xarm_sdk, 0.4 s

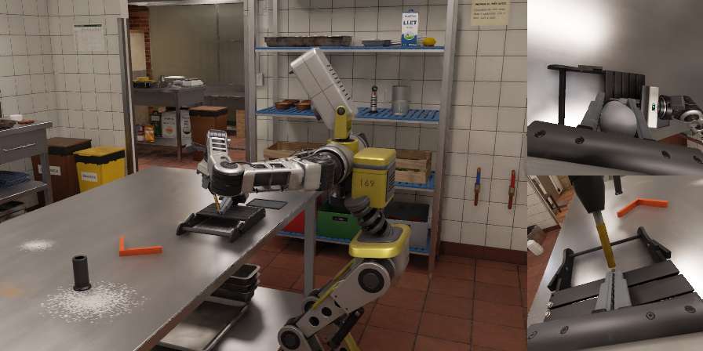R 468 71 55, 4 88 -47, 100 -4 0, 2. L 480 134 180, 41 -42 -81, -16 -91 39, 34. Base. Camera -442 1716 653, 40 -89 -24, -91 -41 -1
right.set_servo_cartesian([468.0, 70.7, 54.7, 179.9, -62.2, 87.6])
right.set_gripper_position(13)
left.set_servo_cartesian([480.2, 133.8, 179.6, 154.3, -25.9, 2.0])
left.set_gripper_position(266)
base.move(0.0, 0.0, 0.0)

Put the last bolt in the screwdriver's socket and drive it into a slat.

right.set_servo_cartesian([468.3, 69.8, 52.8, 180.0, -61.8, 87.5])
right.set_gripper_position(0)
left.set_servo_cartesian([480.1, 130.7, 173.7, 154.3, -25.9, 2.0])
left.set_gripper_position(189)
